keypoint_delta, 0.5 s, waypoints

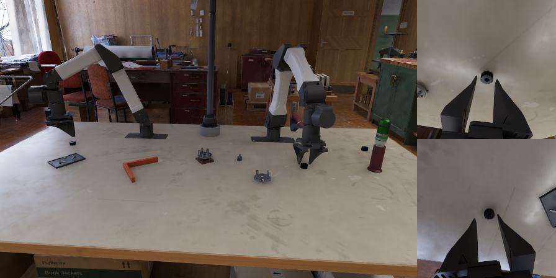R -599 423 1226, 1 100 -2, 39 -2 -92, 44. L 354 451 984, -1 98 -18, 100 1 3, 38. Camera 476, 0 35 94, 100 0 0

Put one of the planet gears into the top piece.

R500500500500500500500500500 L500507500496500500505500500
